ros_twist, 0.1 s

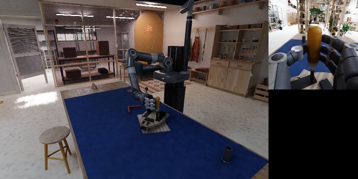R 460 367 203, -4 100 5, 100 4 0, 28, tips 0 -25 174, 30 26 178, 0 26 178, -30 26 178. Base. Camera 1134 1188 690, -47 -82 -33, -86 50 -2

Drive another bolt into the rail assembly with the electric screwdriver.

twist: {linear: {x: 0.001, y: -0.001, z: 0.044}, angular: {x: 0.02, y: -0.03, z: 0.00}}
gripper: {position: 0.013}
thumb: {thumb_x: 0.000, thumb_y: 0.000, thumb_z: 0.000}
index: {index_x: 0.000, index_y: 0.000, index_z: 0.000}
middle: {middle_x: 0.000, middle_y: 0.000, middle_z: 0.000}
ring: {ring_x: 0.000, ring_y: 0.000, ring_z: 0.000}
cmd_vel: {linear: {x: 0.000, y: 0.000}, angular: {z: 0.00}}
